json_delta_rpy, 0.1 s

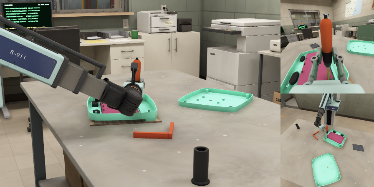R 657 148 155, 49 87 8, 87 -49 -5, 29. Base. Camera 56 -1239 473, 40 89 -23, 91 -41 -1

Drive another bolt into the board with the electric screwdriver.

{"arm": {"grip": 0.00}}
